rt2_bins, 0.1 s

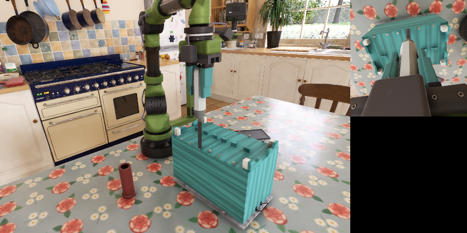R 335 -62 351, 1 0 -100, -100 -9 -1, 32. Camera 718 -415 500, -75 53 -39, 59 80 -5

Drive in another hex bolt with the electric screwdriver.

0 128 128 128 128 128 128 254
